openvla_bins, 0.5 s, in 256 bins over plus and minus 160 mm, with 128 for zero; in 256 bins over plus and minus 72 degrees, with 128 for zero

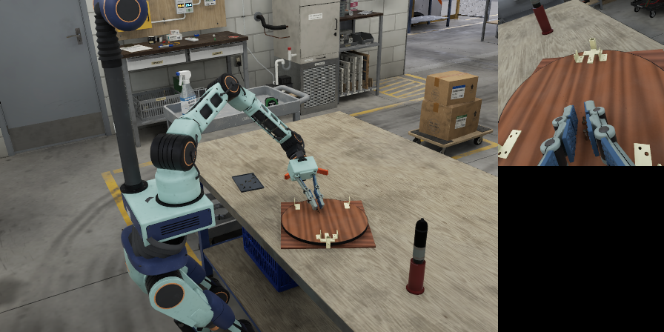R 240 130 1673, 28 79 -55, -96 17 -24, 14. Base. Camera 1635, -6 -91 -41

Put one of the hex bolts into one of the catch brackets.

128 132 132 116 130 126 25 128 128 128
